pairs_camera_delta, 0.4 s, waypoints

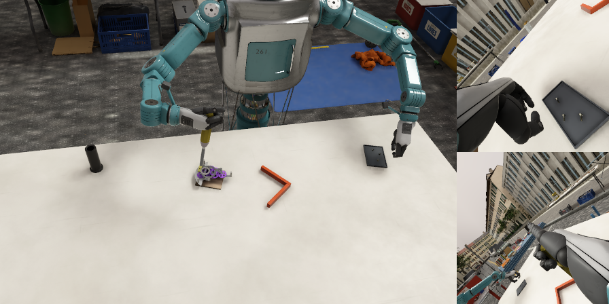R -12 -126 1191, 85 -31 42, 52 64 -57, 0, tips 68 94 80, 22 44 74, 5 39 66. L 642 5 1512, -5 69 72, 16 -71 69, 4, tips 18 -34 106, 18 -61 108, 6 -44 74. Base. Camera 1876, 4 -69 -72

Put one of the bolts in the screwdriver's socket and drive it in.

R: position x=+0 y=-1 z=+0 rotation rx=-0.2 ry=-0.2 rz=+0.2 thumb thumb_x=-3 thumb_y=+2 thumb_z=+0 index index_x=+0 index_y=+0 index_z=-5 middle middle_x=+0 middle_y=+2 middle_z=-5 | L: position x=+4 y=+6 z=+6 rotation rx=+0.0 ry=+0.1 rz=-0.2 grip=-1 thumb thumb_x=+0 thumb_y=+0 thumb_z=-1 index index_x=+0 index_y=+0 index_z=+0 middle middle_x=+0 middle_y=+0 middle_z=+0
